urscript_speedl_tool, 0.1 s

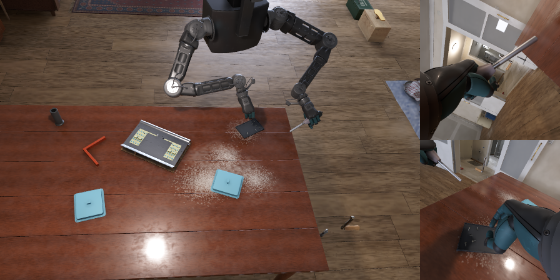R 340 1323 1168, 27 96 7, 27 0 -96, 2, tips 17 34 107, 18 60 108, 7 43 74, -10 40 66. L 692 1296 1088, 55 72 -41, 0 50 87, 0, tips 36 -63 103, 20 -35 70, 5 -33 70, -9 -31 65. Base. Camera 1419, 6 80 59, 100 -8 0

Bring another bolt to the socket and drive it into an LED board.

speedl(in_tool([0.000, 0.000, 0.000, 0.00, 0.00, 0.00]), a=5) # right
rq_move(248) # right
set_thumb([0.000, 0.000, 0.000]) # right
set_index([0.000, 0.000, 0.000]) # right
set_middle([0.000, 0.000, 0.000]) # right
set_ring([0.000, 0.000, 0.000]) # right
speedl(in_tool([0.000, 0.000, 0.000, 0.00, 0.00, 0.00]), a=5) # left
rq_move(255) # left
set_thumb([0.000, 0.000, 0.000]) # left
set_index([0.000, 0.000, 0.000]) # left
set_middle([0.000, 0.000, 0.000]) # left
set_ring([0.000, 0.000, 0.000]) # left
set_base([0.000, 0.000, 0.06])
